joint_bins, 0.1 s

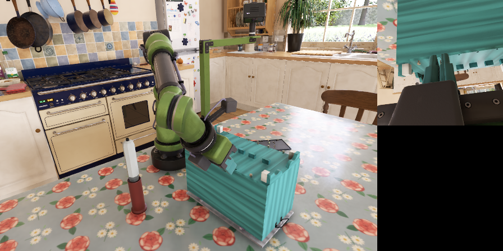R joints 35 30 9 84 -6 108 18, 406 -88 207, -4 63 -77, -100 -9 -2, 6. Camera 718 -415 500, -75 53 -39, 59 80 -5

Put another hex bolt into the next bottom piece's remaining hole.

128 128 128 128 128 128 128 0
